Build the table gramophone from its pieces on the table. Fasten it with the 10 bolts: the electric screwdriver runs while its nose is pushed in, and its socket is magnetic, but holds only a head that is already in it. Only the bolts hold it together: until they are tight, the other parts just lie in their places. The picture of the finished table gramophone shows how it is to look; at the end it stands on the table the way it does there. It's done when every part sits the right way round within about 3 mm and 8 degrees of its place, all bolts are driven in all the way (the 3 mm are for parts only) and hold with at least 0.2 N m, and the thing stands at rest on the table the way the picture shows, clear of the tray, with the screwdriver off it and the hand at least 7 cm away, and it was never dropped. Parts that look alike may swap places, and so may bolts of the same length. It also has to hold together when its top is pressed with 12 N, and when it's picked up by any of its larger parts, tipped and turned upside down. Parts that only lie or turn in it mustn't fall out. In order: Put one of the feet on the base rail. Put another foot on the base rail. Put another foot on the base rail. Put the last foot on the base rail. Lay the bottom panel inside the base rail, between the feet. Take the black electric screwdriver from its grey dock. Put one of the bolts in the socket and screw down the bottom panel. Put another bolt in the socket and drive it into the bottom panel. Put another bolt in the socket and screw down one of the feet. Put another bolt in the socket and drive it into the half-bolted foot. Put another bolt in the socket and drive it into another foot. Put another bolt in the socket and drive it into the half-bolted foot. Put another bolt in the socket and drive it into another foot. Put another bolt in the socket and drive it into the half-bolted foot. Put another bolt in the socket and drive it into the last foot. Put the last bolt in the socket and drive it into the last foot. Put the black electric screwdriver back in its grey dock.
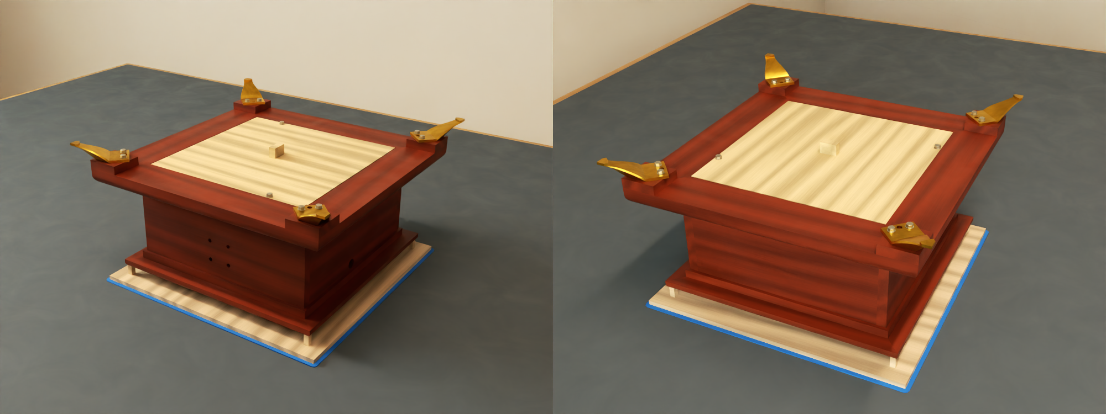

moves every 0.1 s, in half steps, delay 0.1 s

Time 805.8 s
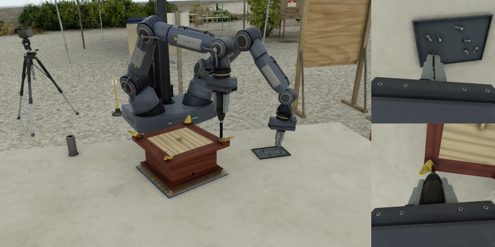C522 R531594525501600500428501569031e467522567 L602655572483598494402484508002e574539610

L485486487471564523500
L484486488468564521500
L482486487463562520500
L482486487460558519500
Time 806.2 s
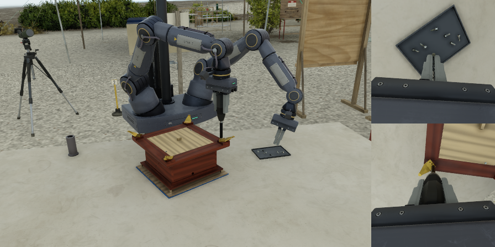C522 R531595525501600500428501569031e467522567 L599653569463592485420476556002e585543618

L482486487459556516500
L484486488460550514500
L487488490464542512500e534532529
R497508501 L490492494473528508500
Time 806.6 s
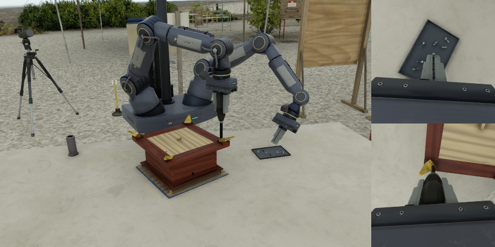C522 R531595525501600500428501569031e467522567 L596650566445581478451491587002e593549625

L492496498484516505500
L494496499492508502500
hold
hold
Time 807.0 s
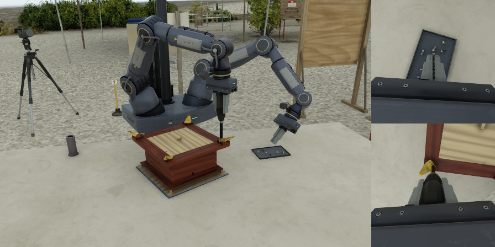C522 R531595525501600500428501569031e467522567 L595649565440576475461500592002e595551626

hold
R497508501
hold
hold
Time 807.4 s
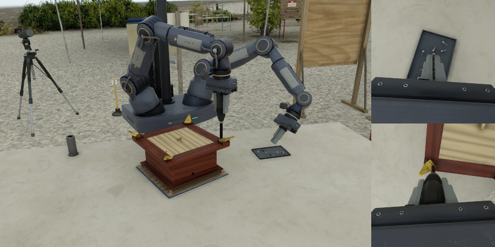C522 R531595525501600500428501569031e467522567 L595649565440576475461499592002e595551626

hold
R497508501
hold
hold
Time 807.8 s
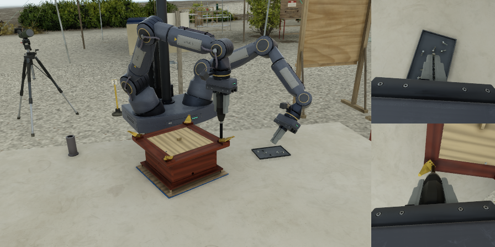C522 R531595525501600500428501569031e467522567 L595649565440576475461499592002e595551626

R497510501
hold
hold
hold
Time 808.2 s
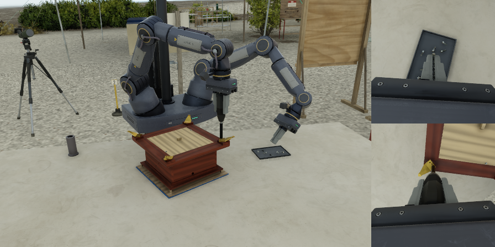C522 R531595525501600500428501569031e467522567 L595649565440576475461499592002e595551626

hold
hold
hold
hold
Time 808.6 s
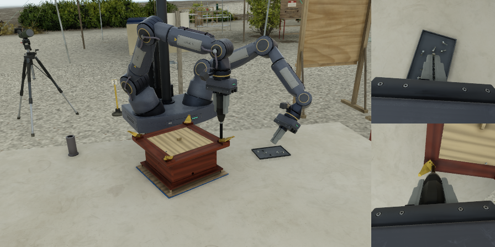C522 R531595525501600500428501569031e467522567 L595649565440576475461499592002e595551626

hold
R497508501
hold
R497510501
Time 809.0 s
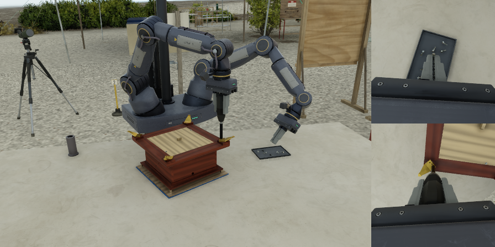C522 R531595525501600500428501569031e467522567 L595649565440576475461499592002e595551626

hold
hold
hold
hold
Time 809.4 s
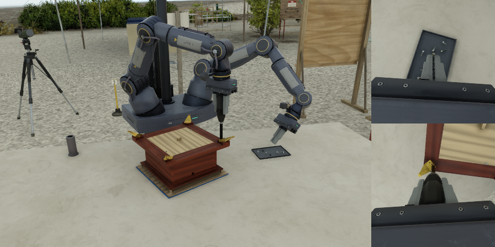C522 R531596525501600500428501569031e467522567 L595649565440576475461499592002e595551626

hold
hold
R497508501
hold
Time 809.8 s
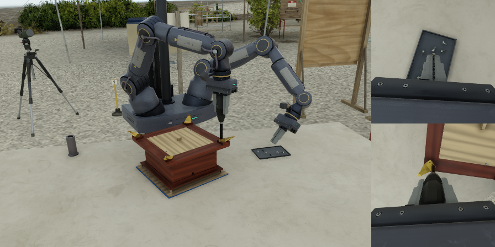C522 R532596525501600500428501569031e467522567 L595649565440576475461499592002e595551626

hold
hold
hold
hold
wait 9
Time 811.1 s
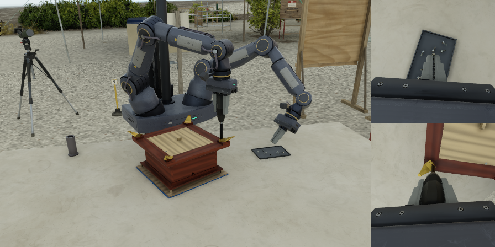C522 R532596525501600500428501569031e467522567 L595649565440576475461499592002e595551626

hold
hold
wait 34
R497504501
R497498501
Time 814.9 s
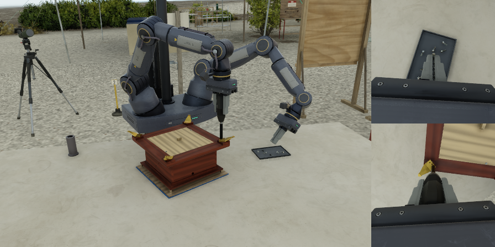C522 R532596525501600500428500569031e467522567 L595649565440576475461499592002e595551626

R497486501
R501476503499500497500
R510472510501500494500 L497498501
R520478521504500489500
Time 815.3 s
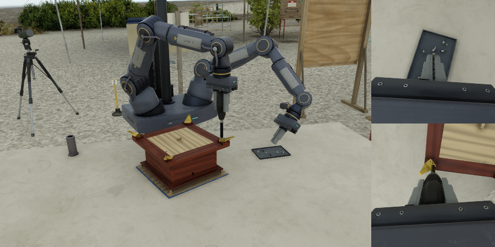C522 R533592525502600500428502569031e466522567 L595649565440576475461499592002e595551626

R533498530508500482500
R543516538509500475500e489506487
R548528541510500474500
R552534543511500472500
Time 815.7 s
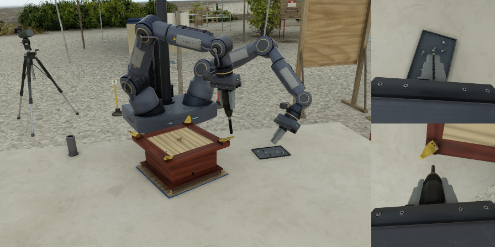C522 R542595532518598506429508570031e464522566 L595649565440576475461499592002e595551626

R553538544512500470500
R552544546514500471500
R552544546511500472500
R554546547512500470500
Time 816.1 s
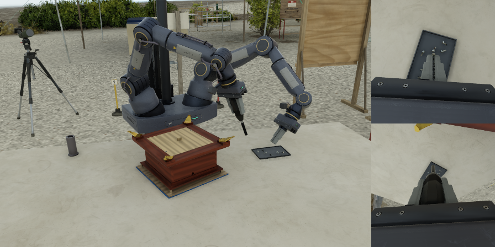C522 R553604541538591515431517571031e464525563 L595649565440576475461499592002e595551626

R555546549512500470500
R552544546511500472500
R550542542510500474500
R547540536510500478500
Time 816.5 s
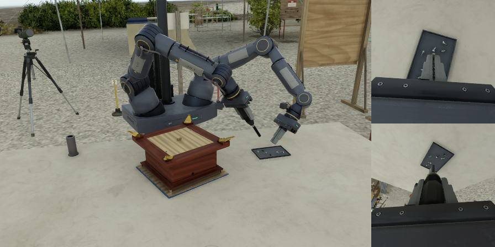C522 R565614551555581522435524572031e466531557 L595649565440576475461499592002e595551626

R538534526506500485500
R527524518503500490500
R511512509
R502504504
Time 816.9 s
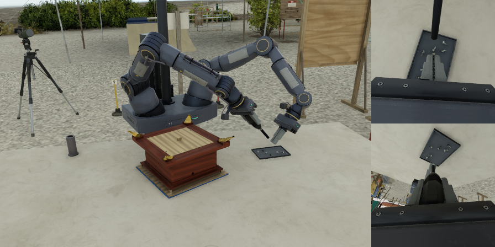C522 R572621555561576525437526573031e469537553 L595649565440576475461499592002e595551626

hold
hold
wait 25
R497498501
R501500503
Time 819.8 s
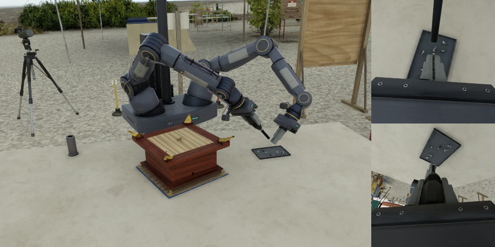C522 R572621555561576525437527573031e470538553 L595649565440576475461499592002e595551626

R504504505
R508508509
R510512510
R509510508
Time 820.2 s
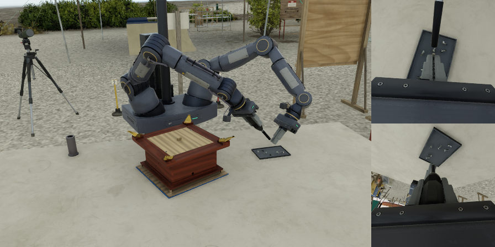C522 R574623557561576525437526573031e472539554 L595649565440576475461499592002e595551626

R504504505
R501502503 L497496501
R499500502
R499500502
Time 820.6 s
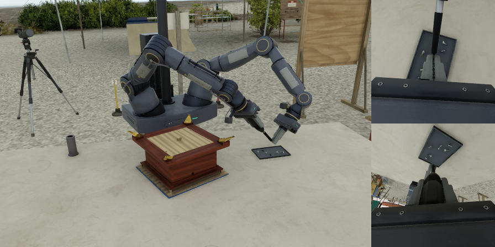C522 R575624557561576525437526573031e473540554 L595649565440576475461499592002e595551626

hold
R499500502
hold
R499498502
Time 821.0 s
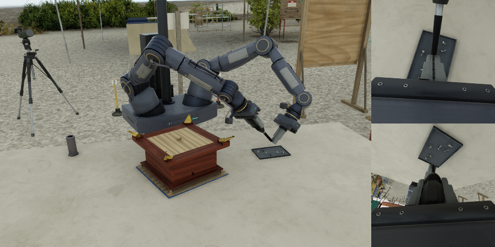C522 R576625557561576525437527573031e474540554 L595649565440576475461499592002e595551626

R499498502503502499500
R499498502510512503500
R499498502523528508500
R497498501539550515500
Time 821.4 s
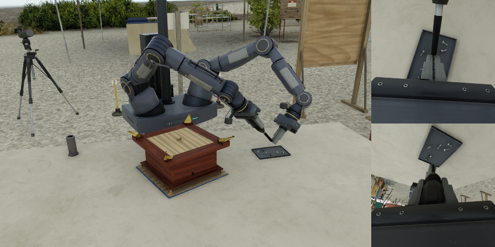C522 R576625557561575525444518581031e474540554 L595649565440576475461499592002e595551626

R497498501553566521500e513492514
R496498502558574524500
R497498505558574524500
R497498505555570524500
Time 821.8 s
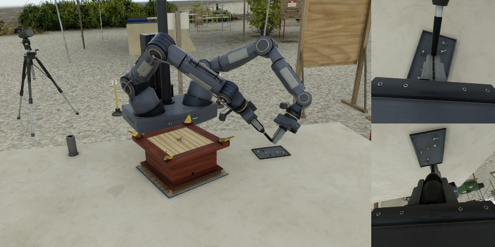C522 R576625558561575524493475596031e477537559 L595649565440576475461499592001e595551626

R500496504548560520500
R499496502533542514500
hold
R498498499486480492500
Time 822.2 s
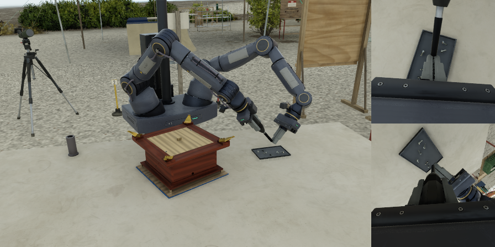C522 R576625558561576524525453585031e480535563 L595649565440576475461499592001e595551626

R498498499463450484500
R498498499448434478500
R499498502443428475500
R499498502440424473500e482524467
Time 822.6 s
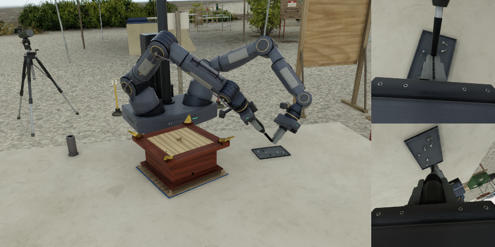C522 R576625558561576524480484597031e477537558 L595649565440576475461499592001e595551626

R500498500443426475500
R497498501451438477500
R499498502464454482500
R499496502478474490500
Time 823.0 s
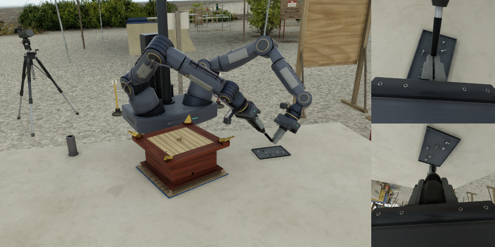C522 R576625557561575525440524576031e474541554 L595649565440576475461499592002e595551626

hold
hold
R499498502501500498500
hold
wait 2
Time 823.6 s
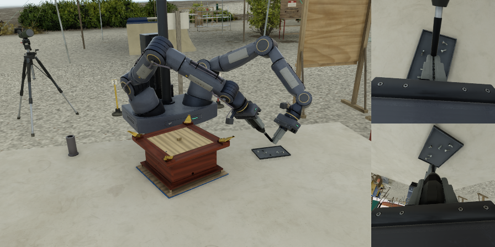C522 R576625557561576524437527573031e474541553 L595649565440576475461499592002e595551626

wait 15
L496498500500500500514
L496498500500500500507
hold
hold
hold
hold
R497496501 L497498501
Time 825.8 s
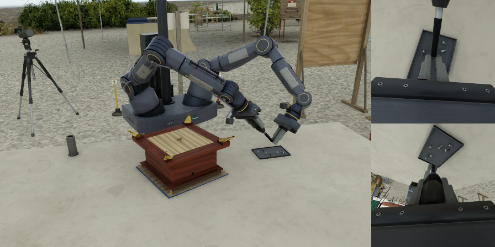C522 R576625557561575525437527573031e474541553 L595649565440576475461499592008e595551626

R496494500
R489488499
R479478493499500502500
R470464483498500503500
R463454477497500510500 L496498502503498499500
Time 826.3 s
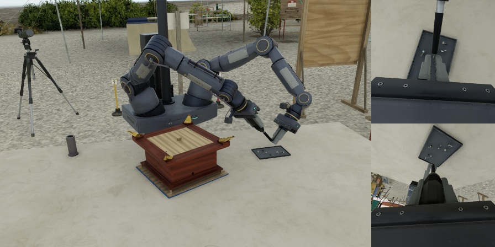C522 R574622556560576524437526573031e471538554 L595649565440576475461499592008e595551626

R454446467494500515500 L494500503509492496500
R452440463492500518500 L488502505517482491500
R448440459491500520500 L483504506526474487500
R448440459490500522500 L476506505532466484500
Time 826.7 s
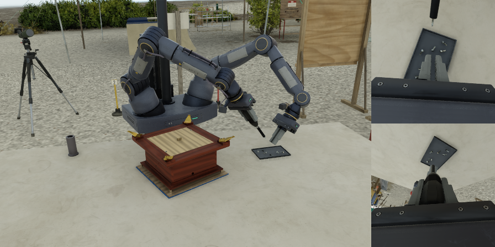C522 R565611549551583521434522572031e467529560 L594650566445581477453493588008e591546624

R448440457489500524500e491476520 L475506504534458480500
R449440460491500525500 L475504507532454479500
R448440457490500522500 L474502509533452478500
R446442458490500522500 L473504508532452477500
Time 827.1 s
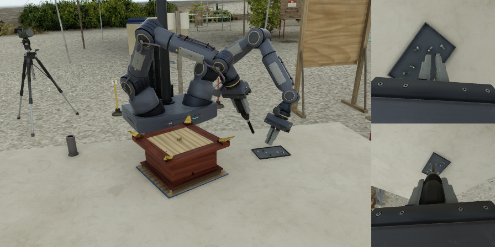C522 R554599540536592515431515571031e465524564 L589651567463592485427482566008e579537617

R445446460489500524500 L471506507528452475500
R446446458489500524500 L471508507525448473500
R448452459489500524500 L474508506522450473503
R444462457491502525500 L478508506518454476503
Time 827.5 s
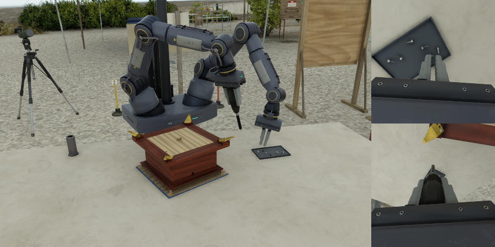C522 R543588531520598507429509569031e465522567 L583653568485599494406487531008e561531607

R448474459492500523500 L481512505512462479503
R453488462492500518500 L485514506507474483503
R462500469494500515500 L493512505505484491497
R473508478494500510500 L496508502
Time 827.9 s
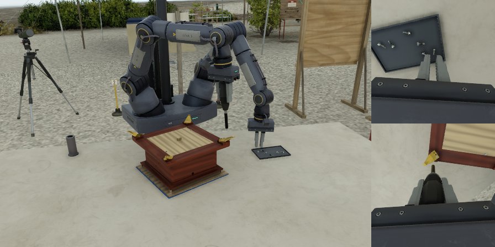C522 R533584523505600502428502570031e466522567 L580656569499600501400499507011e550532600

R485510489 L499504502501498498500
R494506499499500502500
hold
R499498502
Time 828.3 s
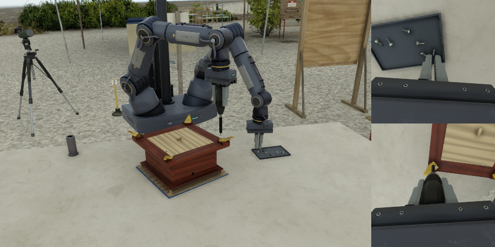C522 R530586520501600500428501569031e467523566 L580657570500600502400500505005e549533600

hold
hold
hold
hold
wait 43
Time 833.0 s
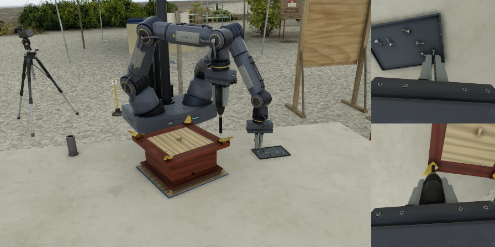C522 R530586520501600500428501569031e467523566 L580657570500600502400500505005e549533600

R499502502 L497502501
R500508504 L497506501
R498514503499500502500 L500510500
R498514503 L500510500
R499512502 L499508497
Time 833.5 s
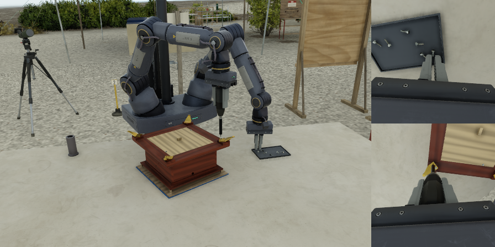C522 R530589520500600500428501569031e467523566 L580659569500600502400500505005e550534599

L498506495
R497502501 L498502492
L499498490
R499500502 L499498490
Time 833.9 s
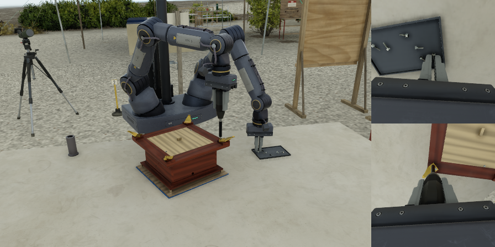C522 R530591520500600500428500569031e467523566 L579660568500600502400500505005e549536598

L499500493
R499500502 L498502496
L499502497
hold
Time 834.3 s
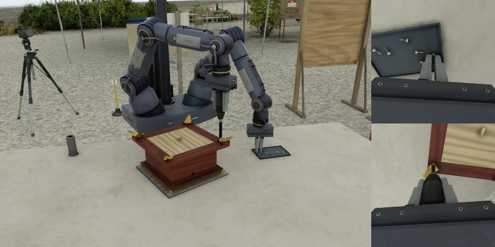C522 R530591520500600500428500569031e467523566 L579660566500600502400500505005e549537597

R499498502 L500502500500498500497
L499500502
R500498500
R499498502 L499500502
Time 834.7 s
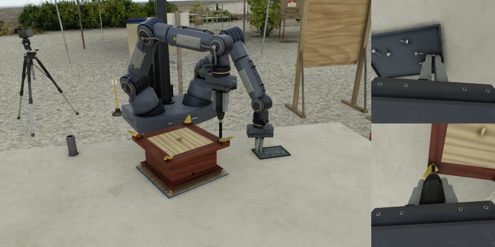C522 R530592520500600500428500569031e467524566 L580661566500600502400500504002e549537597

hold
R497498505
R497498505 L499500502500502500497
R495498504
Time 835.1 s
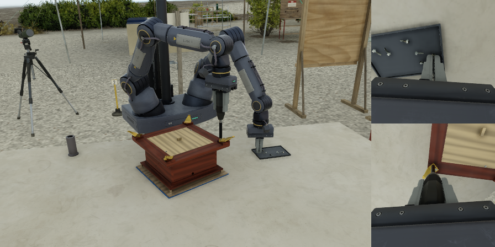C522 R530592520500600499428501569031e467523566 L580661566500600502400500504002e549537597

R497500501
hold
R500502500
hold
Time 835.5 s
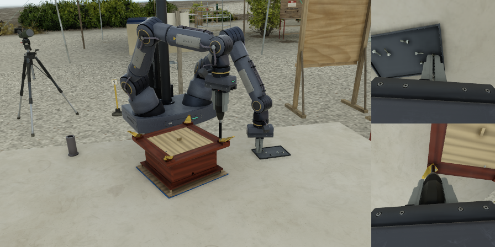C522 R530592520500600500428500569031e467523566 L580661566500600502400500505002e549537597

R501504503
hold
hold
hold
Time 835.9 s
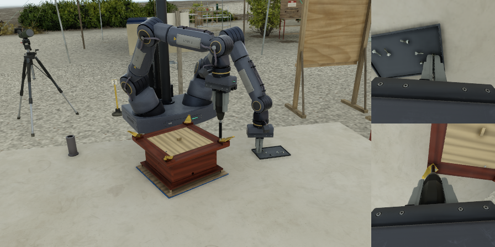C522 R530592521500600500428500569031e467523566 L580661566500600502400500505002e549537597

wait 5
R499500502
R500498500
R500498500
R500498500
hold
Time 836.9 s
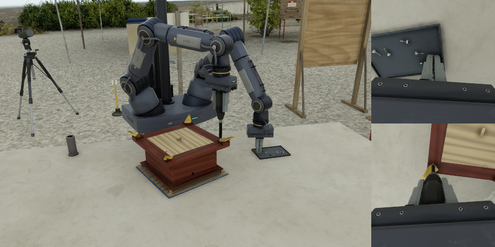C522 R531592520500600500428500569031e468524566 L580661566500600502400499505002e549537597

R501498503
R500498504
hold
R496498502
hold
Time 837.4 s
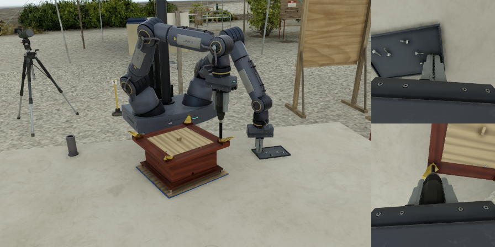C522 R531592521500600500428501569031e467523566 L580661566500600502400499505002e549537597

R495496502
R496496500
R498498499
hold
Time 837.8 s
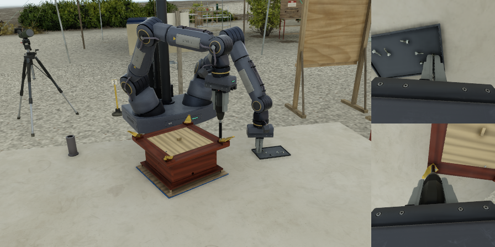C522 R530592520501600500428501569031e467523566 L580661566500600502400499505002e549537597

hold
hold
R498500503
hold
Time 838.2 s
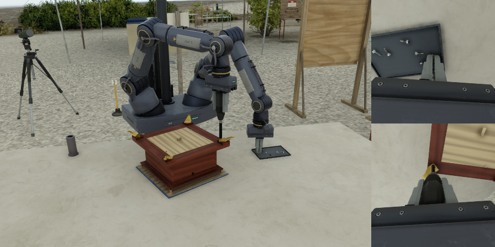C522 R530592520501600500428501569031e467524566 L580661566500600502400499505002e549537597

R499500502
hold
hold
hold
hold
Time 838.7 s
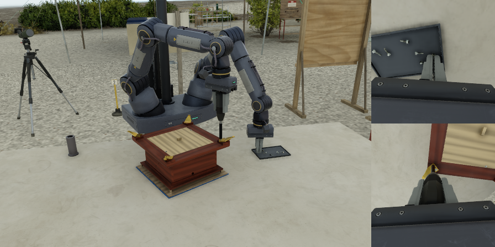C522 R531593520501600500428500569031e467524566 L580661566500600502400499505002e549537597

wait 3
L499498502
R499500502 L499494502
R499504502 L502486501498506503500
R498508503 L504480500495512509500
